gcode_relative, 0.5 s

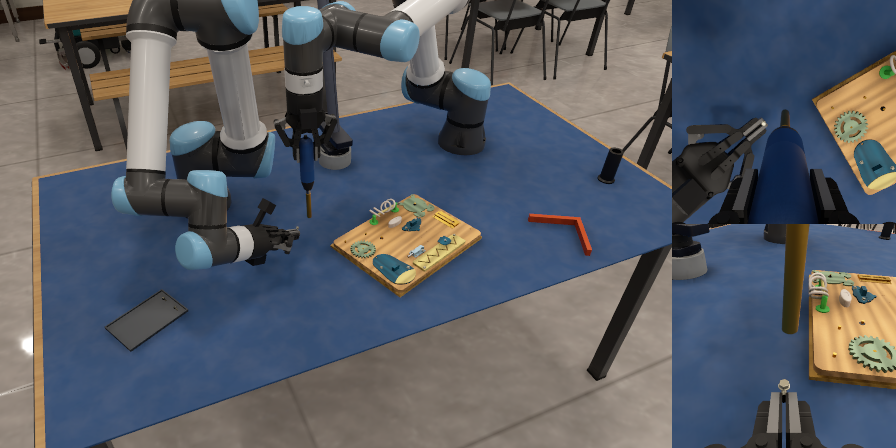R 377 -276 84, -36 84 -40, 91 42 5, 2. L 354 -221 289, 0 0 -100, 20 98 0, 32. Camera 1337 -579 925, -71 31 -63, 40 92 1

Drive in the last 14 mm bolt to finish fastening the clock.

T1 G91 G1 X-12.3 Y29.5 Z-1.2 A1.2 B3.1 C-3.2 S0.5
T2 G91 G1 X0.4 Y-0.4 Z-2.6 A0.1 B0.3 C-0.1 S0.0
